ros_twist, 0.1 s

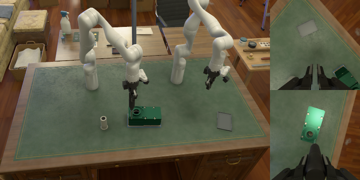R 461 -75 284, 0 1 -100, 98 17 0, 36. L 426 405 291, 0 0 -100, 71 -71 0, 10. Camera 1457 -208 1349, -70 10 -71, 12 99 2

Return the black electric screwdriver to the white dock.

right_twist: {linear: {x: 0.005, y: -0.130, z: 0.120}, angular: {x: 0.00, y: 0.00, z: 0.00}}
right_gripper: {position: 0.000}
left_twist: {linear: {x: 0.000, y: 0.001, z: 0.000}, angular: {x: 0.00, y: 0.00, z: 0.00}}
left_gripper: {position: 0.010}
